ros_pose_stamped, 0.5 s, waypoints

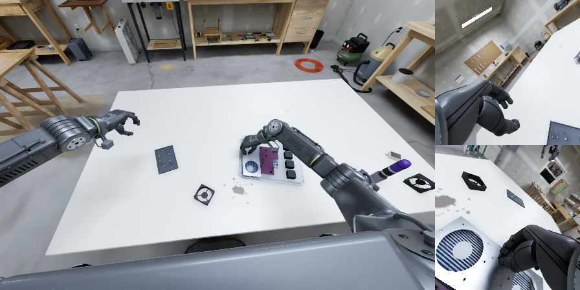R 530 -198 804, 0 0 -100, 23 97 0, 3, tips 12 32 105, 20 47 105, 5 48 105, -8 36 46, -18 35 42. L 541 260 1025, 31 -15 -94, -85 40 -34, 28, tips 13 -19 105, 20 -60 105, 5 -60 105, -8 -34 55, -17 -33 50. Base. Head -6 54. Camera 127 -7 1450, 58 -6 -81, -10 -99 0
right_pose: {position: {x: 0.5302, y: -0.1975, z: 0.8036}, orientation: {x: -0.113, y: -0.994, z: -0.002, w: 0.001}}
right_gripper: {position: 0.0031}
right_thumb: {thumb_x: 0.0123, thumb_y: 0.0317, thumb_z: 0.1048}
right_index: {index_x: 0.0197, index_y: 0.0469, index_z: 0.1052}
right_middle: {middle_x: 0.0051, middle_y: 0.0479, middle_z: 0.1049}
right_ring: {ring_x: -0.0083, ring_y: 0.0358, ring_z: 0.0465}
right_little: {little_x: -0.0182, little_y: 0.0352, little_z: 0.0423}
left_pose: {position: {x: 0.5408, y: 0.2598, z: 1.0253}, orientation: {x: -0.527, y: 0.832, z: -0.147, w: 0.092}}
left_gripper: {position: 0.0285}
left_thumb: {thumb_x: 0.0126, thumb_y: -0.0187, thumb_z: 0.1047}
left_index: {index_x: 0.0202, index_y: -0.0595, index_z: 0.1053}
left_middle: {middle_x: 0.0051, middle_y: -0.0600, middle_z: 0.1052}
left_ring: {ring_x: -0.0083, ring_y: -0.0339, ring_z: 0.0552}
left_little: {little_x: -0.0175, little_y: -0.0329, little_z: 0.0499}
base: {forward: 0.0000, left: 0.0000, turn_left: 0.000}
head: {pan: -0.104, tilt: 0.942}

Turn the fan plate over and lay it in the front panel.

right_pose: {position: {x: 0.5337, y: -0.1979, z: 0.8000}, orientation: {x: -0.147, y: -0.989, z: 0.024, w: 0.015}}
right_gripper: {position: 0.0000}
right_thumb: {thumb_x: 0.0145, thumb_y: 0.0476, thumb_z: 0.0988}
right_index: {index_x: 0.0181, index_y: 0.0388, index_z: 0.1024}
right_middle: {middle_x: 0.0048, middle_y: 0.0423, middle_z: 0.1019}
right_ring: {ring_x: -0.0084, ring_y: 0.0359, ring_z: 0.0463}
right_little: {little_x: -0.0176, little_y: 0.0344, little_z: 0.0430}
left_thumb: {thumb_x: 0.0127, thumb_y: -0.0191, thumb_z: 0.1042}
left_index: {index_x: 0.0202, index_y: -0.0596, index_z: 0.1053}
left_middle: {middle_x: 0.0050, middle_y: -0.0604, middle_z: 0.1055}
left_ring: {ring_x: -0.0084, ring_y: -0.0343, ring_z: 0.0551}
left_little: {little_x: -0.0171, little_y: -0.0330, little_z: 0.0499}
base: {forward: -0.0003, left: 0.0001, turn_left: 0.000}
head: {pan: -0.104, tilt: 0.943}
